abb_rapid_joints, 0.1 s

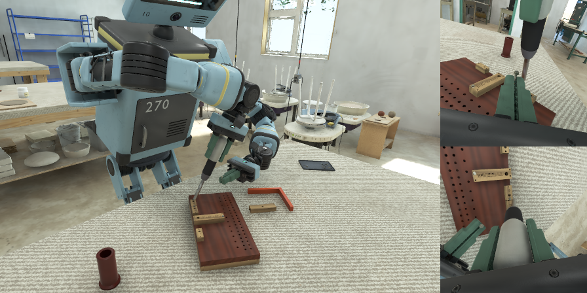R joints 121 5 -105 97 -72 97 113, 377 -32 975, -17 -38 -91, -37 -83 41, 35. L joints 55 42 -70 103 -35 33 -103, 382 9 879, 0 -100 -8, -100 0 0, 2. Torso joints 453. Base. Camera 907 -564 1303, -64 67 -37, 71 70 4
T_ROB_R: MoveAbsJ [120.9,4.9,-105.2,96.7,-72.0,97.3,112.8], vmax, fine, tool0;
T_ROB_R: g_MoveTo 34.5;
T_ROB_L: MoveAbsJ [54.6,42.3,-70.1,102.8,-35.2,32.7,-102.8], vmax, fine, tool0;
T_ROB_L: g_MoveTo 1.7;
Set_torso [453.5];
Set_base [0.0,0.0,0.0];

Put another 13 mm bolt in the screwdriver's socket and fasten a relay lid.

T_ROB_R: MoveAbsJ [124.4,6.2,-101.6,97.4,-68.8,99.3,113.1], vmax, fine, tool0;
T_ROB_R: g_MoveTo 0.7;
T_ROB_L: MoveAbsJ [54.6,42.2,-70.1,102.8,-35.2,32.8,-102.9], vmax, fine, tool0;
T_ROB_L: g_MoveTo 0.0;
